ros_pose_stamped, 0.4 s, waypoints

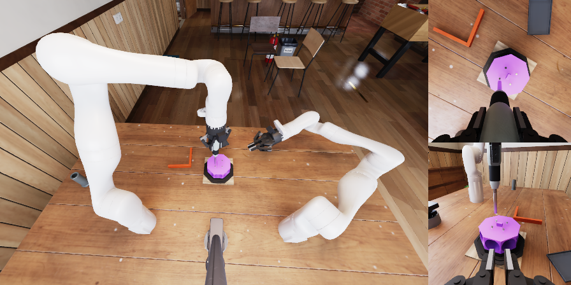R 416 -175 160, -32 89 -33, 94 34 0, 12. L 331 18 273, 0 0 -100, 50 -87 0, 34. Camera -85 4 819, 62 3 -79, 5 -100 0
right_pose: {position: {x: 0.4161, y: -0.1750, z: 0.1603}, orientation: {x: -0.468, y: -0.669, z: -0.330, w: 0.474}}
right_gripper: {position: 0.0119}
left_pose: {position: {x: 0.3308, y: 0.0176, z: 0.2733}, orientation: {x: -0.966, y: -0.258, z: 0.000, w: 0.000}}
left_gripper: {position: 0.0342}

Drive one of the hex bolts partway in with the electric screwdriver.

right_pose: {position: {x: 0.4160, y: -0.1751, z: 0.1604}, orientation: {x: -0.468, y: -0.669, z: -0.330, w: 0.474}}
left_pose: {position: {x: 0.3314, y: 0.0186, z: 0.2524}, orientation: {x: -0.966, y: -0.258, z: 0.001, w: 0.000}}
left_gripper: {position: 0.0244}
